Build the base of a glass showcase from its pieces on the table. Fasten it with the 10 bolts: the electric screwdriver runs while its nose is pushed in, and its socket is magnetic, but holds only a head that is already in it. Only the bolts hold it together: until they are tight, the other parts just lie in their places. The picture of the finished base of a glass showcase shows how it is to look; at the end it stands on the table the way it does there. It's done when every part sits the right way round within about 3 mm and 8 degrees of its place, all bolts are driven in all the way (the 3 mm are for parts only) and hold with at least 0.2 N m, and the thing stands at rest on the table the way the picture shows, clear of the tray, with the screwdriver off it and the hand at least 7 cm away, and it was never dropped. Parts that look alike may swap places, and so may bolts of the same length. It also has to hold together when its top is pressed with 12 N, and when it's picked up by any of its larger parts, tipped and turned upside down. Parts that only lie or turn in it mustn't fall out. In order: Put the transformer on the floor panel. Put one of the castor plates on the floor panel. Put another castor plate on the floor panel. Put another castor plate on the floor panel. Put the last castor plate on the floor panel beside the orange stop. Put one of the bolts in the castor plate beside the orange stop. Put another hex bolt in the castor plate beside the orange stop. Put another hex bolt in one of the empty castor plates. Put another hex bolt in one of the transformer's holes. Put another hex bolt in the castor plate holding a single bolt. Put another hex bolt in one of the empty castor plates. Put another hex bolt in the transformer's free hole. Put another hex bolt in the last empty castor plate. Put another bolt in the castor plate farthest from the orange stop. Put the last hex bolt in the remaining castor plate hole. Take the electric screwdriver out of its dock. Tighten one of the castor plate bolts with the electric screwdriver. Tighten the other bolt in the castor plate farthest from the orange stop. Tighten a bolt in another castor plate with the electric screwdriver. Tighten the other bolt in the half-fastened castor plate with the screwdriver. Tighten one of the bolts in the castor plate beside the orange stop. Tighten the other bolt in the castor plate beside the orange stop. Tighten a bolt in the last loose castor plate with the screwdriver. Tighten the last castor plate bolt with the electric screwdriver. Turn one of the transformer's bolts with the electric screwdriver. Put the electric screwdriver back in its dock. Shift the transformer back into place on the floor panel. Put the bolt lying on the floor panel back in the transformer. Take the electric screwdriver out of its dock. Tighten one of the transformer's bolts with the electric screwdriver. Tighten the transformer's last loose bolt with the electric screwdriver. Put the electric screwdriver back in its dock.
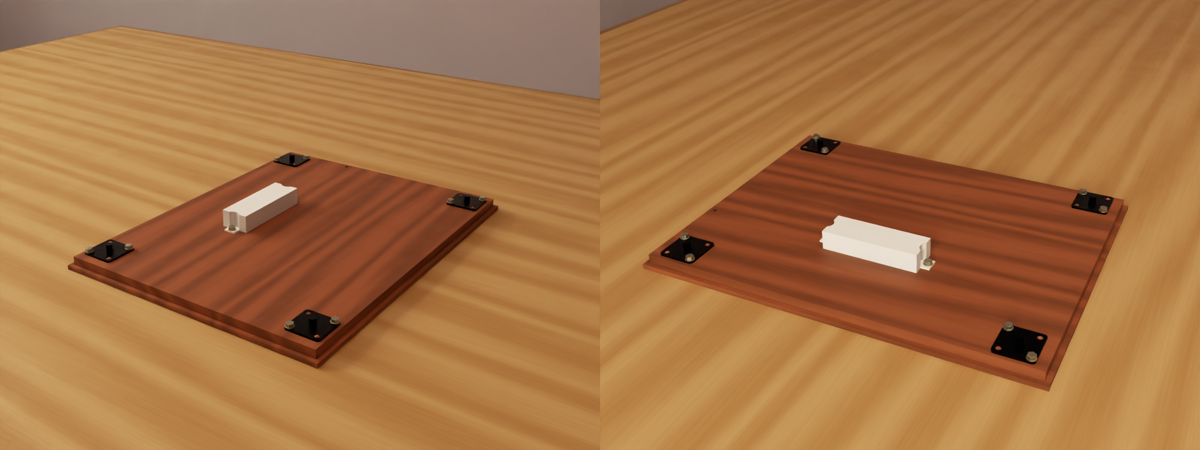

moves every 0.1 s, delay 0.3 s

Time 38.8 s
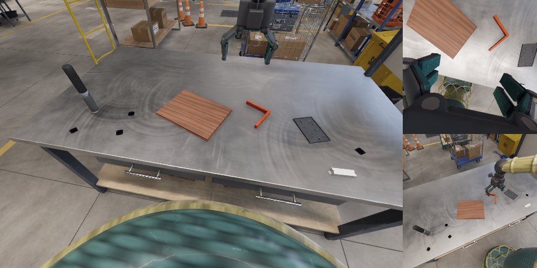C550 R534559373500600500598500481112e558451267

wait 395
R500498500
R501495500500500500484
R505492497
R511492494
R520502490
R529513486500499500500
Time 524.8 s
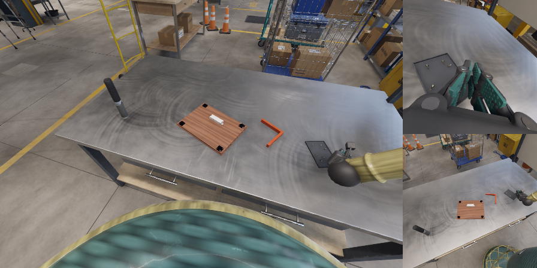C550 R651649346562551560569500428006e659513277

R453497524493517511500e468492537
R451500525494517512500
R452501525495517512500
R452501526495517512500e478505527
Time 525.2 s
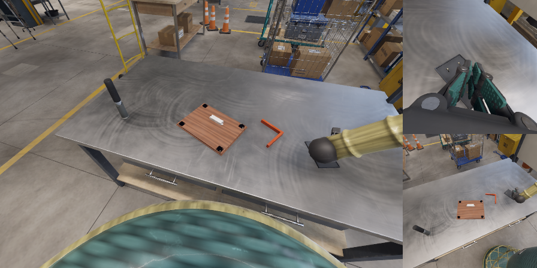C550 R637646354566562543555500417006e648507290

R453500525496517513500
R454499523497517513500
R455499522498516513500
R455500523499516513500
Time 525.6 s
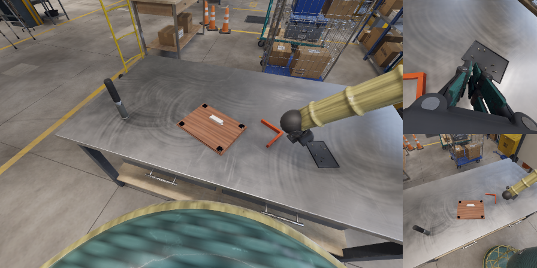C550 R616646364562575521531500405006e636507304

R456501523500517514500
R456501521500517514500
R455500519501517513500
R456501519502517513500
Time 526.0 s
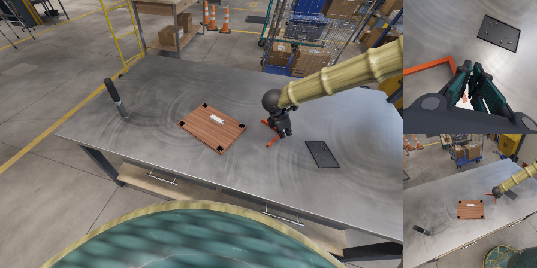C550 R595645374550587503507500400006e629511313

R456501520503518513500
R456501520504518513500
R456502521505517513500
R455502520506517512500
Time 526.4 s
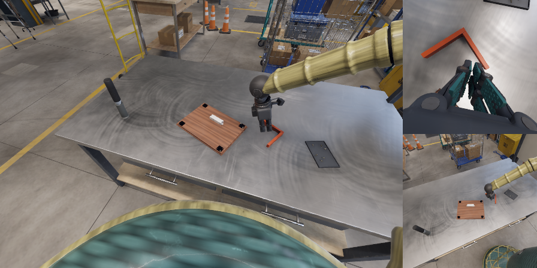C550 R576645383532595494481500402006e626517320

R455504518507517511500
R456507518507516511500
R460511516507514510500
R469515513506512507500
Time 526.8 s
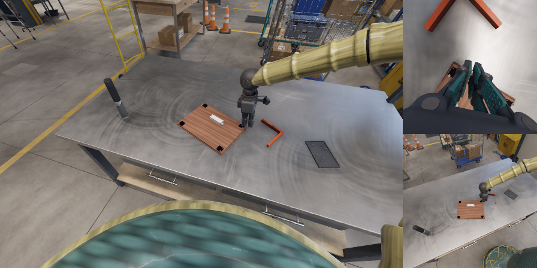C550 R556646391512599493456499410006e622523326

R479513509504508505500
R489509505503504503500
R497504503502502501500
hold
